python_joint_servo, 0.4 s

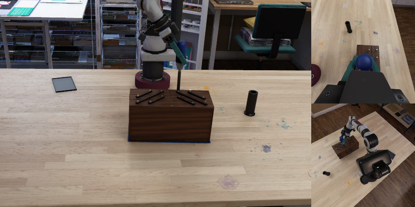R joints 10 15 97 12 88 -133, 390 72 293, 7 57 -82, 99 -10 1, 35. Camera 1669 -161 808, -87 9 -48, 8 100 4
arm.servo_j([0.180, 0.269, 1.694, 0.201, 1.533, -2.323])
arm.gripper.move(0.035)

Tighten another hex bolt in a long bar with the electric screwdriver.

arm.servo_j([0.177, 0.278, 1.707, 0.203, 1.520, -2.323])
arm.gripper.move(0.025)
